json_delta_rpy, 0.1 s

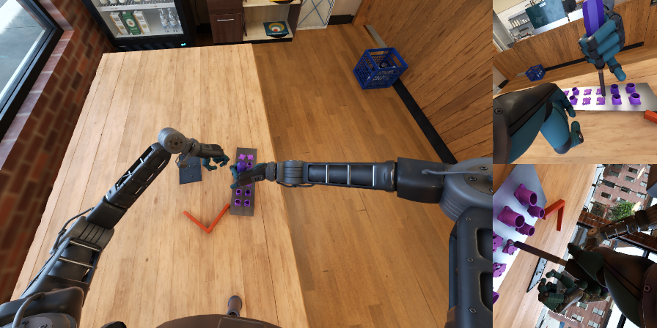R 461 90 143, 59 76 -28, -79 62 3, 0, tips 65 96 79, 21 30 74, 5 27 65, -11 31 66. L 478 154 60, -22 -14 -97, -53 85 0, 3, tips 18 -34 107, 18 -60 108, 6 -43 74, -10 -40 66. Base. Head 7 66. Camera 219 7 701, 41 5 -91, 12 -99 0

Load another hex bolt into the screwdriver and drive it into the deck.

{"right": {"position": {"x": 0.2, "y": 0.9, "z": 0.0}}}
